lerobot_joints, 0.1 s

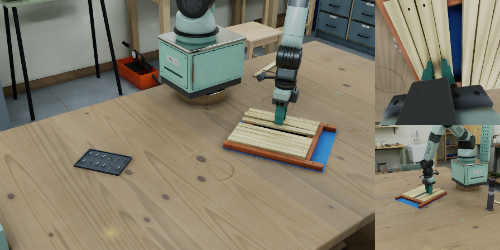R joints -37 56 -28 122 75 24 -83, 368 54 41, -2 -1 -100, 49 -87 0, 20. Camera 1258 -960 778, -71 50 -50, 58 82 0
{"j1.pos": -37.0, "j2.pos": 55.8, "j3.pos": -28.0, "j4.pos": 122.4, "j5.pos": 74.9, "j6.pos": 23.8, "j7.pos": -83.3, "grip.pos": 22}

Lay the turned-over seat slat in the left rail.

{"j1.pos": -36.9, "j2.pos": 55.9, "j3.pos": -27.8, "j4.pos": 122.3, "j5.pos": 75.0, "j6.pos": 23.6, "j7.pos": -83.9, "grip.pos": 38}
